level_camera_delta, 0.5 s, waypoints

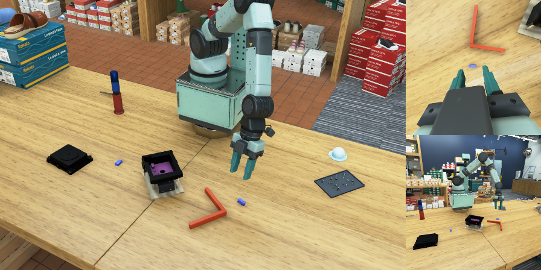R 118 837 1009, -20 96 -21, -73 0 69, 43. Camera 973, 0 57 82, 100 0 0

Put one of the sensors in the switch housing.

R518619503490509509500
